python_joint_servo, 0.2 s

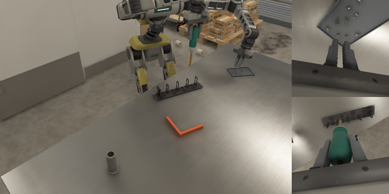R joints 113 8 -87 60 -73 106 55, 499 -31 1107, 0 0 -100, 0 -100 0, 36. L joints 83 69 -99 88 -78 70 121, 443 366 817, 1 -25 -97, 96 26 -6, 11. Torso joints 362. Base. Camera 1400 -678 1590, -72 32 -62, 40 92 0
right.servo_j([1.967, 0.142, -1.524, 1.048, -1.275, 1.850, 0.955])
right.gripper.move(0.036)
left.servo_j([1.455, 1.204, -1.735, 1.543, -1.359, 1.214, 2.111])
left.gripper.move(0.011)
torso.move(0.362)
base.move(0.000, 0.000, 0.000)

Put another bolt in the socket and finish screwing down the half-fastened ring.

right.servo_j([1.969, 0.142, -1.523, 1.047, -1.275, 1.852, 0.956])
right.gripper.move(0.026)
left.servo_j([1.472, 1.215, -1.759, 1.530, -1.462, 1.243, 2.470])
